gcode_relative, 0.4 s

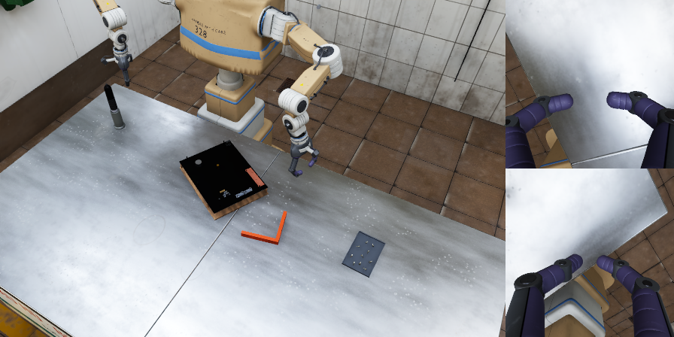R 313 -338 99, 2 -7 -100, -63 -77 4, 16, tips 0 -16 146, 0 16 147. L 374 579 91, -2 25 -97, 94 -32 -10, 34, tips 0 26 130, 0 -25 130. Base. Camera 1354 941 1270, -57 -34 -75, -51 86 0

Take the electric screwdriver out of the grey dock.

T1 G91 G1 X-0.2 Y-6.1 Z-2.4 A0.4 B0.0 C0.0 S15.9
T2 G91 G1 X-0.1 Y-6.1 Z4.2 A0.4 B0.0 C0.0 S34.2
M100 (base) -0.4 8.3 1.0
